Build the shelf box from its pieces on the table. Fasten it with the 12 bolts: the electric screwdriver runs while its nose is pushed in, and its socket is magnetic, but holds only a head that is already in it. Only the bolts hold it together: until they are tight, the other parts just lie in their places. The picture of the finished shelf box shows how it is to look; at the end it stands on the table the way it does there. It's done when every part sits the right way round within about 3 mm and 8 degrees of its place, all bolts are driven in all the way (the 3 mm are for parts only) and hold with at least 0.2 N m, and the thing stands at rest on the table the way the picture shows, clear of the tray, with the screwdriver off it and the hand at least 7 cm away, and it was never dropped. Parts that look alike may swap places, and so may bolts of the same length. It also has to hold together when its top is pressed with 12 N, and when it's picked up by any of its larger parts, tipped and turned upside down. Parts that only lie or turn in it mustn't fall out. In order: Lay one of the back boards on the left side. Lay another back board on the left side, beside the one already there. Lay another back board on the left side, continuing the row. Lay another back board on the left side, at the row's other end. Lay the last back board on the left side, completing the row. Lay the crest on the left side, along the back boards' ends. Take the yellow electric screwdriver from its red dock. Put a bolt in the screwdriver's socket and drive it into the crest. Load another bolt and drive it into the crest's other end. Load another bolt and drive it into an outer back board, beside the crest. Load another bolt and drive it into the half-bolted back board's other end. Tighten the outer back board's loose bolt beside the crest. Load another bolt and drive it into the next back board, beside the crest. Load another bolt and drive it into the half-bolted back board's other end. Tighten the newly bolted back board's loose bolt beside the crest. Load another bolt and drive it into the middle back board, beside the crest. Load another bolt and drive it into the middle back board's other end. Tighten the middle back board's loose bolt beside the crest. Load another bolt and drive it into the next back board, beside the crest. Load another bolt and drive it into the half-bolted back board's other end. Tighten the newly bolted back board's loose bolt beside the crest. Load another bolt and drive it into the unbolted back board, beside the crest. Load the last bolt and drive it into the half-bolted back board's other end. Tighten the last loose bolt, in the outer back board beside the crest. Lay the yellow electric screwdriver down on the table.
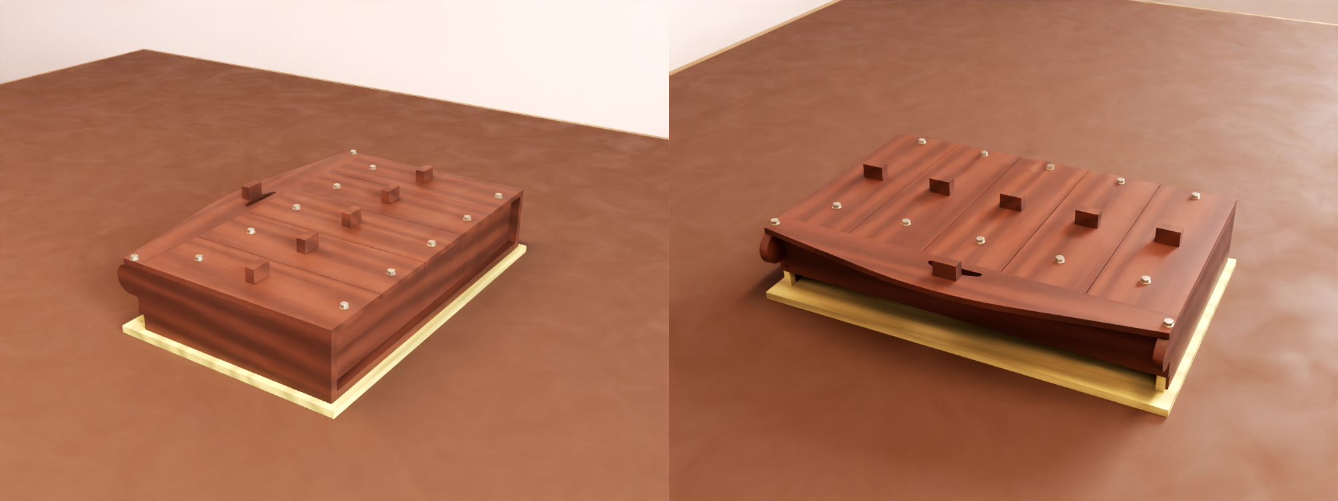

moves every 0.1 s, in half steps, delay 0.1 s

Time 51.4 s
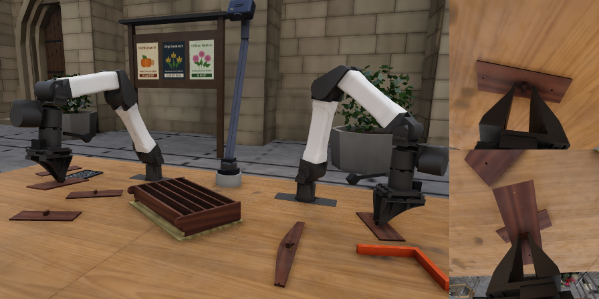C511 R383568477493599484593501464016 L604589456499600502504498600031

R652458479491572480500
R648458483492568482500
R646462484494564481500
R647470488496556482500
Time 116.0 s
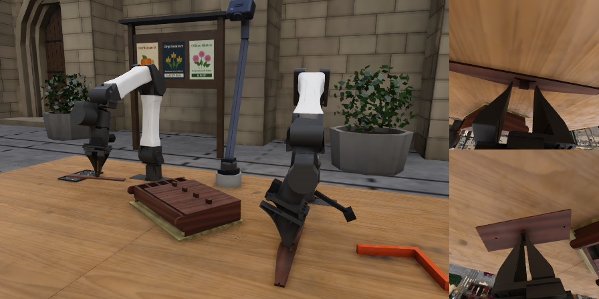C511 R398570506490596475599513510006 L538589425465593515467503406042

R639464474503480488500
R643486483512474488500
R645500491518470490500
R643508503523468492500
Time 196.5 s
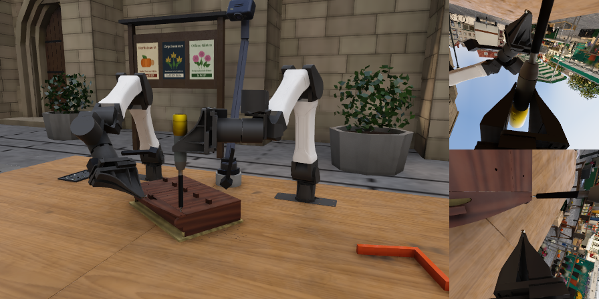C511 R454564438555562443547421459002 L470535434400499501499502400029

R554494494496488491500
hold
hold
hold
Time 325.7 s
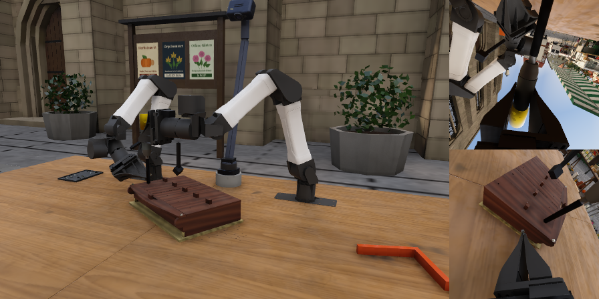C511 R436574513556556439475441423002 L437541496416501554446506416029

L509582500513498470500
L498528496505498491500
L493482494497498508500
L491456495492498517500
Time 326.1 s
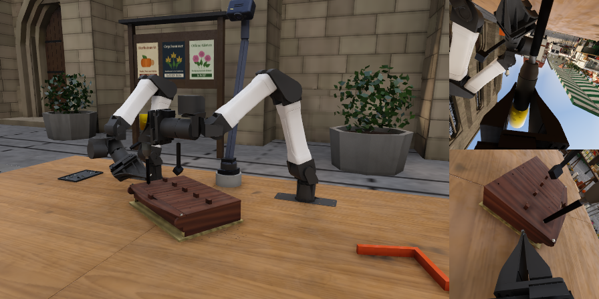C511 R436574513556556439475441423002 L437540496416500554446506416029

L491456495490500517500
hold
hold
L489464496491498515500
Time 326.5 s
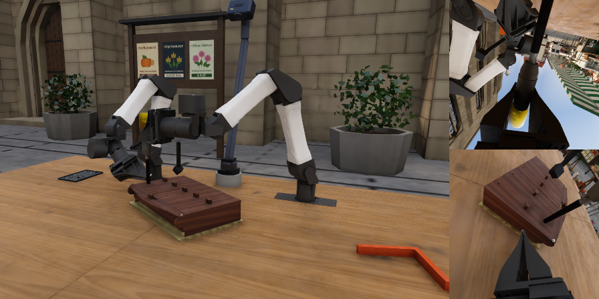C511 R436574513556556438475441423002 L437539496416498554446505416029

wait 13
L491452495491498519500
L496424495487498525500
L500398496484498533500
L501378497481498541500
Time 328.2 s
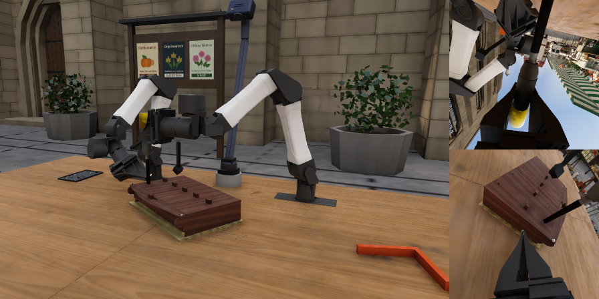C511 R436574513556556438475441423002 L437539496416498554446505416029

L502362499479498546500
L503354501478498549500
L504348500477498552500
L504344500
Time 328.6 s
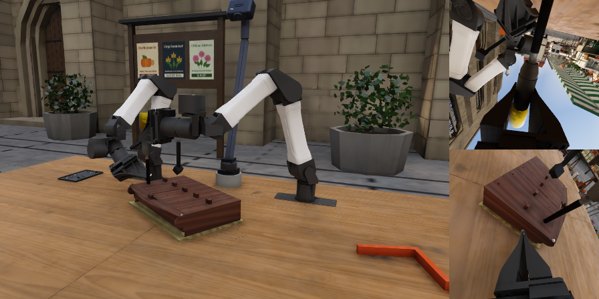C511 R436574513556556438475441423002 L437538495416498554446505416029

L506340499476498554500
L507336501475498557500
L507330501
L508328503473498558500
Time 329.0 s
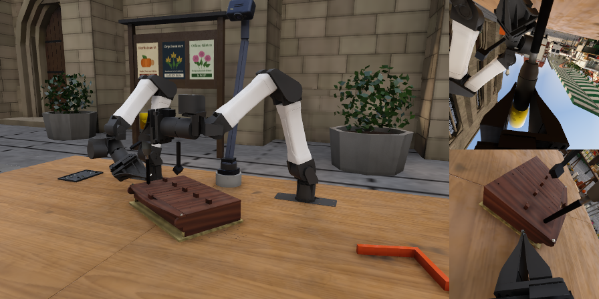C511 R436574513556556438475441423002 L437538495416498554446505416029

L508328503474498560500
L507338501
L508368503480498544500
L511400504486498532500
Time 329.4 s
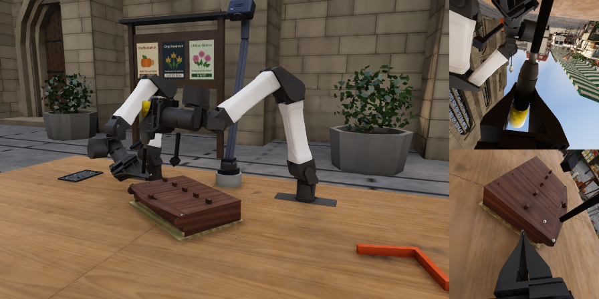C511 R436574513556556438475441423002 L438528495416491554446495416029

L516418506488500523500
L521424508490500517500
L524428509491502515500
L522430510
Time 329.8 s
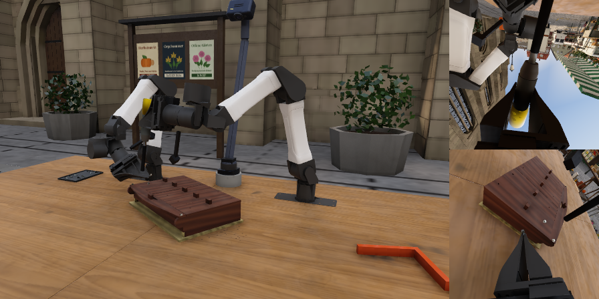C511 R436574513556556438475441423002 L438527496416491554446494416029

L519434509
hold
hold
hold
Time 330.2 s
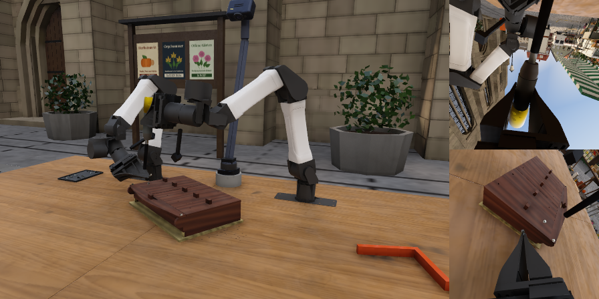C511 R436574513556556438475441423002 L439527496416492554446495416029

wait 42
R493492490503504497500 L498430490495494524500
R481484476506512493500 L479422468502486530500
R464470453513522485500 L464410442511476535500
R444456428519532479500 L449400418519468544500
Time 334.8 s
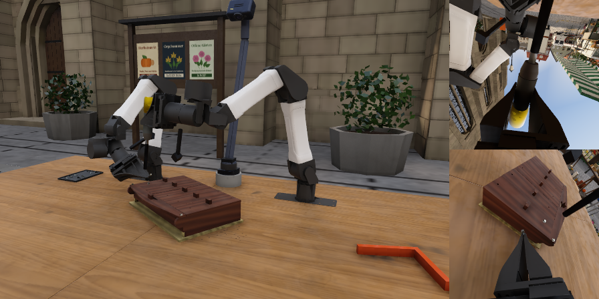C511 R436574512556556438473442423002 L439526495416491553447496415029

R426450401528540470500 L440400389528462549500
R416450384537546460500 L440402369539458553500
R411464373544548452500 L453408368541460554500
R409480367552550444500 L465414376539466555500
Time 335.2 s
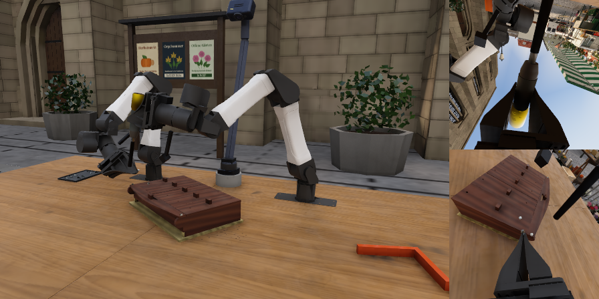C511 R427567500554555436454455423002 L430523483411477539459504409029

R414498374552548444500 L476426395531472550500
R424510382548542450500 L485438415524478544500
R441516406538532462500 L490450437513484536500
R458516429528522475500 L494460457506488528500
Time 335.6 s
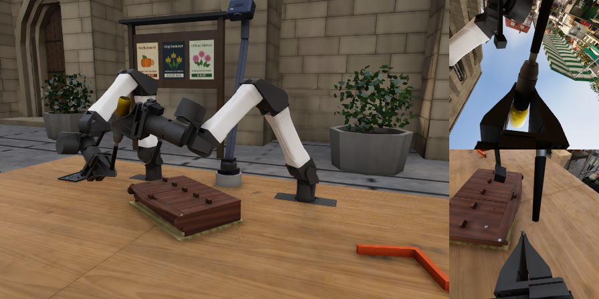C511 R416566484556555438433486427002 L425525469409464522470516406029

R473512453 L498460470
L501456478499492522500
R490504482504504500500 L503448481
hold
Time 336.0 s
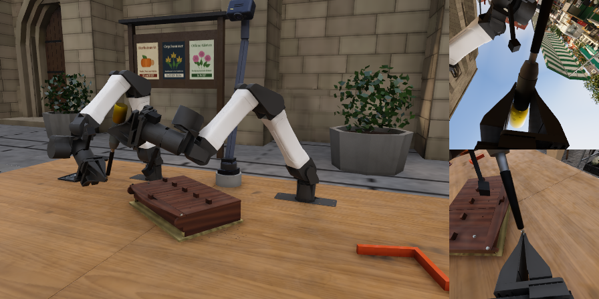C511 R413567478557556439428498431002 L423529467409463519472520406029

R493504488
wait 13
R493500490499500503500 L505438487493494523500
R498492495497500497500 L509432496493496523500
R501482497493498494500 L511428504490498522500
R503480497492498492500 L511428506
R505476496490498491500 L510432507
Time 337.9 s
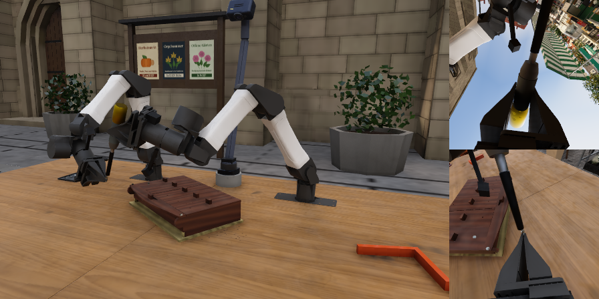C511 R413567478557556439427499431002 L423528466409463519472521406029

R507472495490498491500 L510442507492498517500
R506470493488498492500 L507454506493500514500
R506466493486496493500 L503466507495500509500
R508466494486496493500 L501476508496502506500
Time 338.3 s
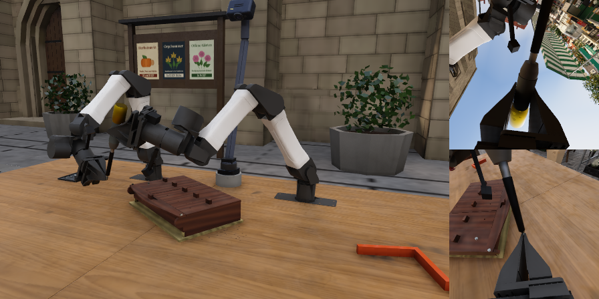C511 R413566478558553438428499431002 L423528467409463519471521406029

R514468496489494490500
R519468498491494489500
R522470499 L502476505
R519470498493494488500
R519472498 L502476505
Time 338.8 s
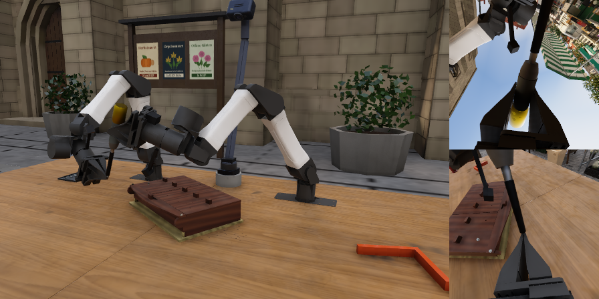C511 R414565478560552439428500430002 L423529467409463520471521407029

R520472500
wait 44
R517472499493494490510
hold
R515476500
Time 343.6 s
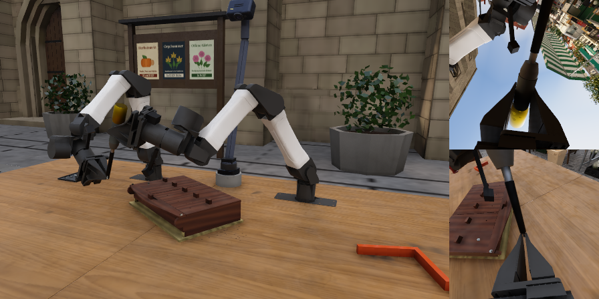C511 R415565478560551439429500430012 L423529467409464520471521407029

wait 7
R509480496494496496500 L511448504495500513500
R503486497496498500500 L521410502491500519500
R499496498496498502500 L529390501490500522500
R496508502 L534386503488500518500
R491516508494498511500 L539386520485504515500
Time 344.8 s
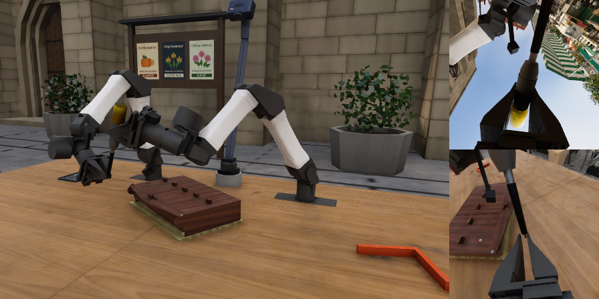C511 R415565478561551439429501430012 L423529467409463520472521407029

R484518514489496525503 L546388539478506514500
R475522533485492541500 L557396565472510510500
R460528557481490561503 L571412591466514506500
R444526586477486582500 L580430613464518503500
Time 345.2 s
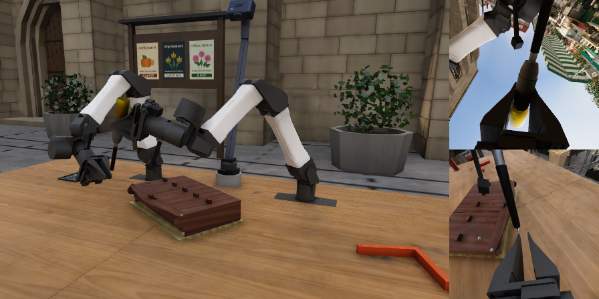C511 R414566479559552438429496429015 L426523469409465523469519407029

R433520610473484603503 L586442631463522501500
R428522625478478614500 L591452642463526501500
R431530631487474615500 L595462637463528501500
R426538626501470611500 L602472628464528503500
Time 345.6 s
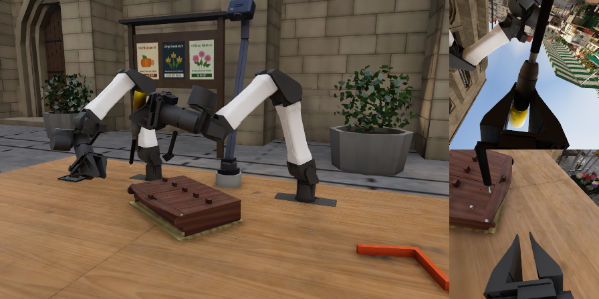C511 R403567490538562431438462431020 L436520484410474534462511408029

R416542618512464606500 L608484621464528503500
R413550615520458596500 L612494617465528505500
R408558615529454586500 L617502617467530506500
R405556616536450578500 L611508609470530507500
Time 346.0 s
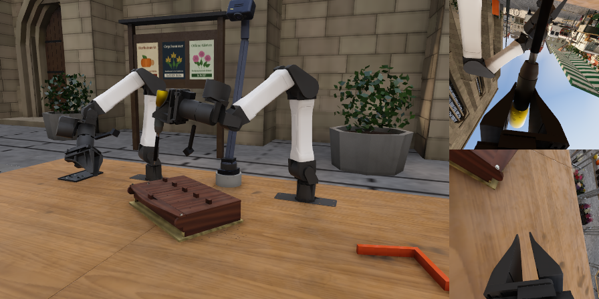C511 R391570505511573432469438428020 L449521501414483548451502413029

R400552620541446574500 L600510594475528507500
R401548628545442568500 L574520570482522504500
R408544639549440562500 L547534547488516499500
R412538648552438554500 L524538529494512496500
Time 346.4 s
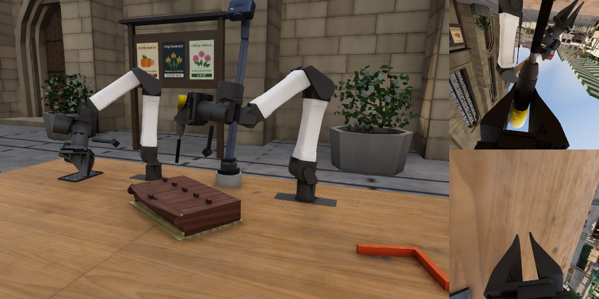C511 R378577520495583444503444417020 L463526514421490560440496420029

R417532654556434548500 L509534516496508495500
R421526659557432540500 L502518510
R428520665559430535500 L497508508
R437514670560428528500 L497504508495504504500
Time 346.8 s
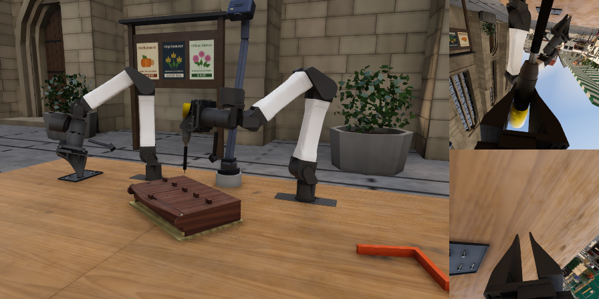C511 R365581538485591460534467412020 L466532517423495563437499423029

R442510672560428522500 L499500507
R450504670558428514500
R456498668558430507500
R463494660553432501500
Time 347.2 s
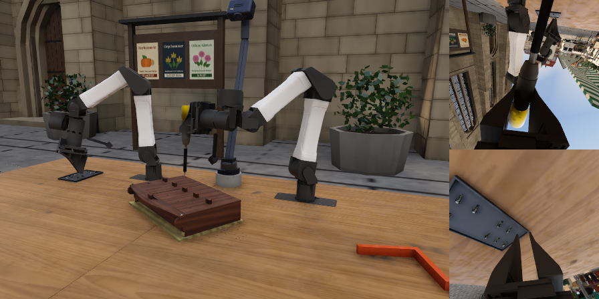C511 R356583560481596479559494420020 L466534517423496563437500423029

R471492653550436495500
R480496633541446489500
R488506608532458484500
R496516576522470481500
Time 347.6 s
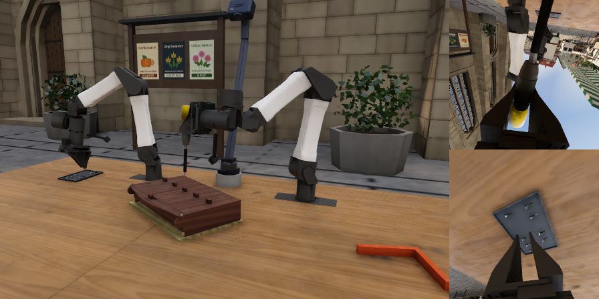C511 R351583581482598496577511437020 L466534517423496563437500423029

R503524547513482481500
R506524528506488484500
R505518515503494488500
R501512513
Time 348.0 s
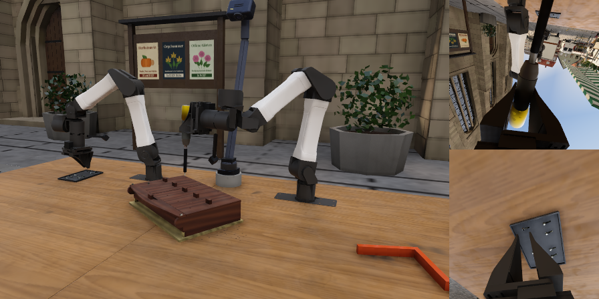C511 R351586589490599502584510446020 L466534517423497563437500423029

R499504512502498495500
R496502511
hold
hold
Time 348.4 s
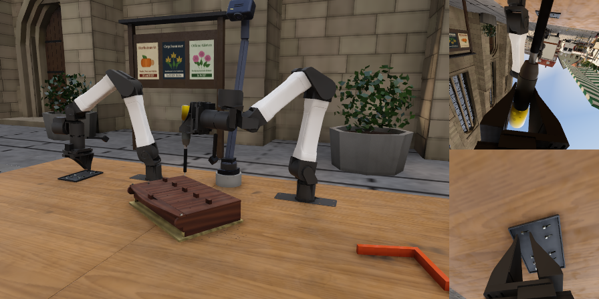C511 R352587589492600502584508447020 L466534517423497563437500423029

hold
hold
hold
hold
hold
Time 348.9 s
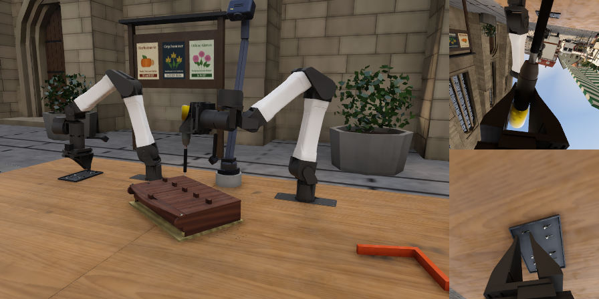C511 R352587589492600502584508447020 L466534517423497563437500423029

hold
hold
hold
hold
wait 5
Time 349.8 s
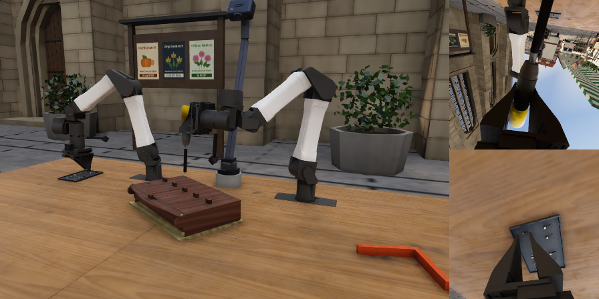C511 R352587589492600502584508447020 L466534517423497563437500423029

R503504507500500496500 L499478503496502511500
R512510503499502492500 L497460497495500518500
R516512502498502490500 L498454495495498519500
R518514501497502488500 L498452495
R516514502
hold
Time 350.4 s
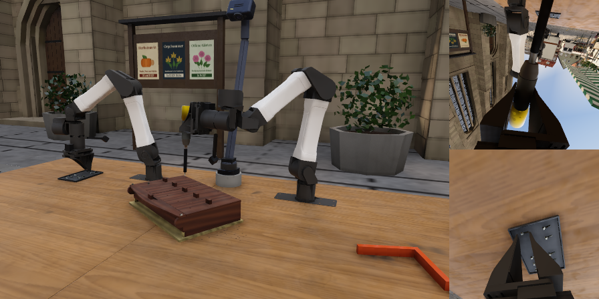C511 R352588589494600502584506447020 L466534516422496563437500422029

hold
hold
hold
hold
hold
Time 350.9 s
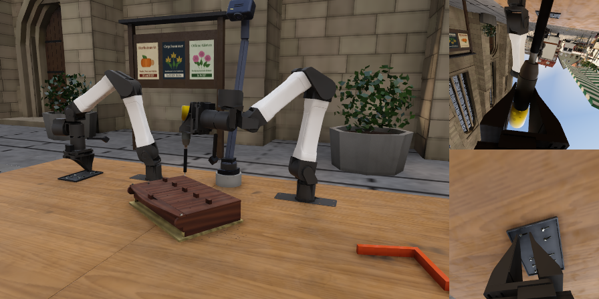C511 R353588589495600501584505447020 L466534516422496563437500422029

hold
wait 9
R501510502498500496500
R489514500500500500500
R487518499
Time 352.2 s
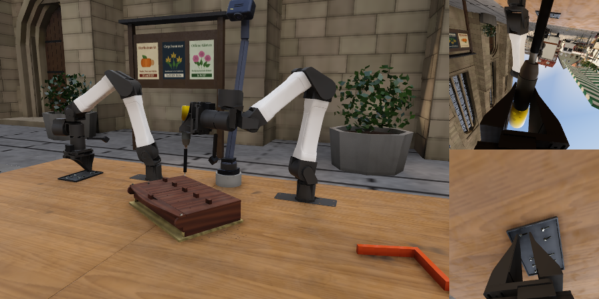C511 R353588589495600501584505447020 L466534516422496563437500422029

R487520501
R487518501500500500500
R490514502500500500500
hold
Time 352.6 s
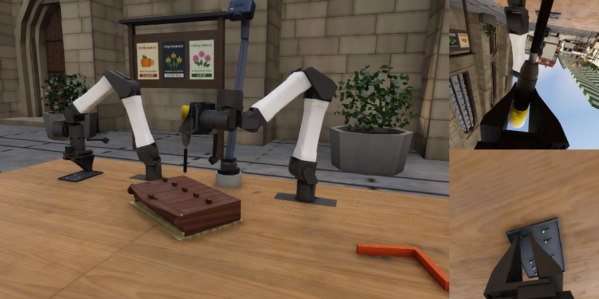C511 R353590589496600501585504447020 L466534516422496563437500422029

hold
hold
hold
hold
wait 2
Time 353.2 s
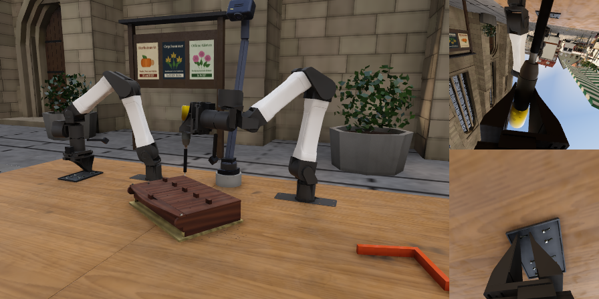C511 R353590589496600501585504447020 L466534516422496563437500422029

hold
hold
hold
R492510501
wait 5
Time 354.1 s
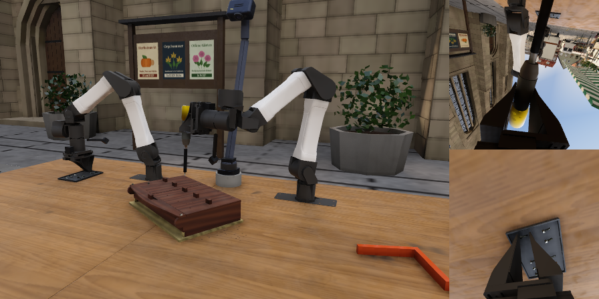C511 R353590589496600501585504447020 L466534516422496563437500422029

R492510501500500500497
hold
R494510501499500498497
hold
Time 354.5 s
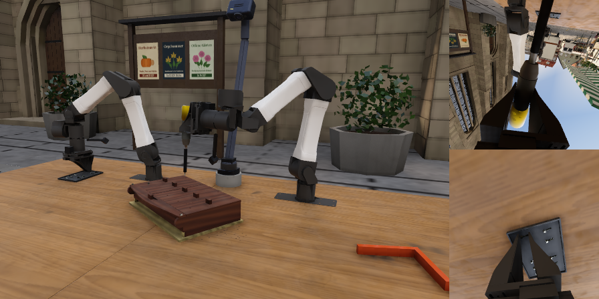C511 R352590589495600501585505447015 L466534516422496563437500422029

R494510501499500498497
hold
R494510501499500498497
hold
R496508500500500500500
R494496501500504504500
R491480500501508508500
R494470501500522511500
R498462501499542513500
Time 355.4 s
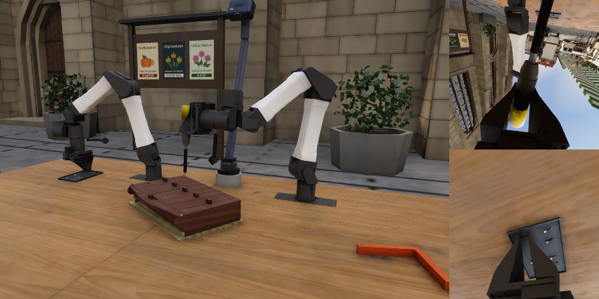C511 R352590589495600501584505447014 L466534516422496563437500422029

R502468499498568510500
R507478495496594506500
R504486494493616503500
R502492490492632501500 L497454499
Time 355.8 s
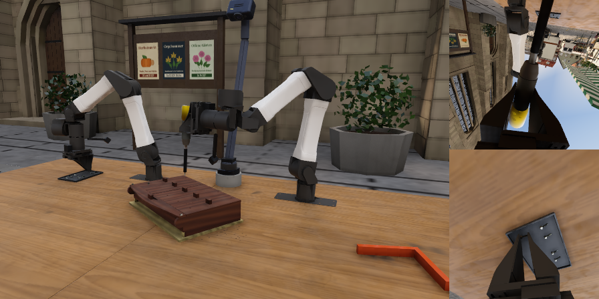C511 R353588589493600502572506431014 L466534516422496563437500422029

R499500487489642500500
R493506484488648499500
R488508483490638498500
R484508488490622498500
